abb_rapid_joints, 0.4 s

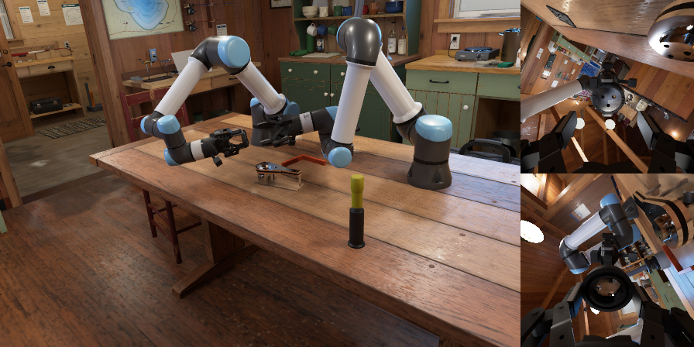R joints -2 42 88 25 48 -70, 458 -137 176, -70 69 18, -47 -24 -85, 66. L joints 42 34 132 246 87 -151, 398 -79 190, 70 -69 -18, 55 68 -49, 83. Camera 1416 995 641, -63 -68 -38, -71 70 -8
T_ROB_R: MoveAbsJ [-1.8,42.1,87.7,25.5,47.8,-69.7], vmax, fine, tool0;
T_ROB_R: g_MoveTo 66.0;
T_ROB_L: MoveAbsJ [41.9,34.0,132.3,246.0,87.3,-150.5], vmax, fine, tool0;
T_ROB_L: g_MoveTo 82.8;

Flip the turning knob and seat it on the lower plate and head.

T_ROB_R: MoveAbsJ [-1.8,42.1,87.7,25.4,47.8,-69.7], vmax, fine, tool0;
T_ROB_R: g_MoveTo 50.3;
T_ROB_L: MoveAbsJ [41.9,36.3,127.6,243.6,87.3,-150.5], vmax, fine, tool0;
